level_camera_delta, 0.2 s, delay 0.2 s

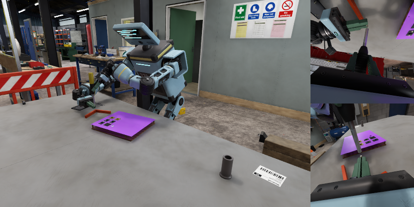R -440 450 1259, 76 24 -60, -62 1 -78, 2. L -429 321 1251, -59 69 -41, 56 0 -83, 30. Base. Camera 523, 0 32 95, 100 0 0

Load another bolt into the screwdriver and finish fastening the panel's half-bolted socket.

R504501498500500500499 L500500500500500500470 B500500500
